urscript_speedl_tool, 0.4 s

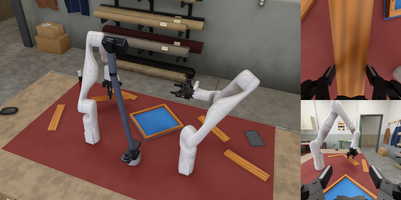R 173 1002 1469, -93 0 38, 38 0 93, 85. L -298 1214 1657, -1 97 -23, 23 -22 -95, 71. Camera 2074, 1 60 80, 100 -1 0

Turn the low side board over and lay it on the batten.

speedl(in_tool([0.000, 0.002, 0.012, 0.00, 0.00, 0.00]), a=5) # right
rq_move(0) # right
speedl(in_tool([0.132, 0.114, -0.046, -0.70, -0.14, -0.69]), a=5) # left
rq_move(62) # left
